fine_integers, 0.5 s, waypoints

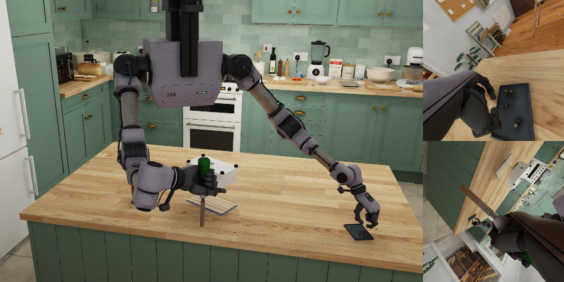R 572 -21 374, 42 90 -13, -88 36 -32, 0, tips 33 78 94, 26 110 122, 5 36 68, -11 31 66, -25 27 67. L 389 674 28, 0 -1 -100, -92 -40 0, 6, tips 16 -31 109, 22 -62 110, 5 -43 74, -11 -40 66, -27 -38 60. Base. Camera 1572 -386 901, -90 29 -33, 31 95 1
57248,-2053,37433,-11655,12953,5937,0,3253,7816,9446,2643,10995,12158,500,3595,6847,-1050,3123,6607,-2473,2733,6731,38944,67370,2757,26217,-17250,77,643,1568,-3116,10854,2221,-6171,10968,500,-4346,7411,-1131,-4014,6588,-2710,-3789,5978,0,0,0

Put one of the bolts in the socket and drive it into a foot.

57271,-2063,37483,-11689,12994,5926,0,3256,7801,9371,2637,11042,12075,500,4305,5661,-1150,4019,4853,-2720,3771,4499,39260,66612,-58,26626,-16631,16,427,1570,-3263,10881,2200,-6022,10990,500,-4353,7445,-1134,-4018,6580,-2713,-3792,5934,7,14,-2
